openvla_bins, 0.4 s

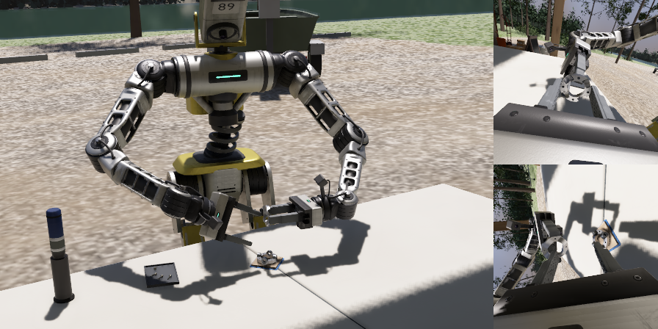R 11 158 1524, 85 33 41, -30 95 -13, 67. L 58 128 1537, -96 11 -27, -29 -25 92, 52. Base. Camera 1435, -3 -96 -27

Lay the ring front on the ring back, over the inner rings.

121 113 124 189 158 78 164 124 128 128 127 127 130 93 128 128 128
